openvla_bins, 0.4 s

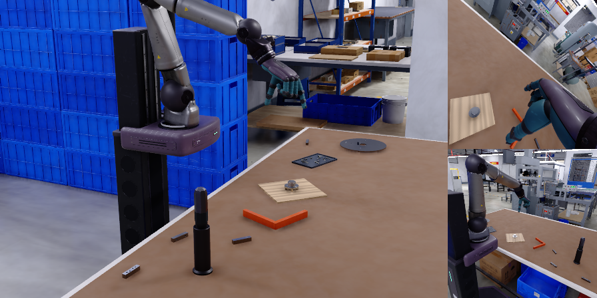R 182 -135 1752, 1 96 29, 89 12 -43, 72, tips 15 -12 123, 15 105 124, 6 43 74, -10 40 66, -22 39 60. Base. Camera 682, -1 -96 -29

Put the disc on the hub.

128 128 128 128 128 128 191 128 128 128 128 128 128 128 128 128 128 128 128 128 128 128 133 224 128
